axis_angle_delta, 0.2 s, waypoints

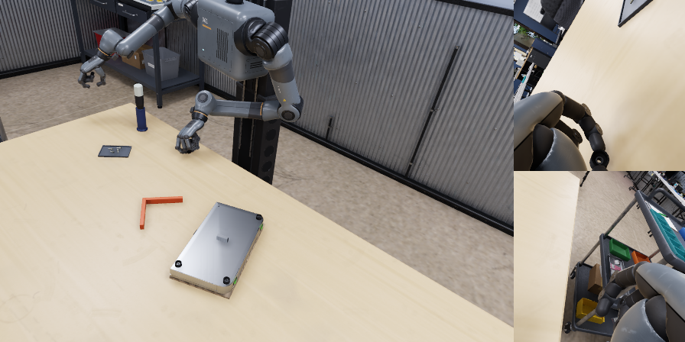R 449 -470 133, 0 0 -100, 97 -24 0, 15, tips 17 25 107, 26 68 109, 6 43 75, -13 41 67. L 270 44 10, 4 32 -95, -99 -14 -9, 5, tips 17 -30 107, 25 -60 109, 6 -44 64, -13 -41 58. Base. Camera 923 1168 848, -55 -60 -57, -77 63 9

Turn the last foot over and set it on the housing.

right position: 0.0 0.0 0.0; gripper: 1.5; thumb: 0.0 0.0 0.0; index: 0.0 0.0 0.0; middle: 0.0 0.0 0.0; ring: 0.0 0.0 0.0
left position: 0.0 -0.1 -0.2; rotation: -1.00 0.07 0.00 9.5; gripper: 0.3; thumb: 0.0 -0.1 0.0; index: 0.0 0.3 -0.1; middle: 0.0 0.0 0.2; ring: 0.0 0.0 0.1
base: 0.0 0.0 0.0
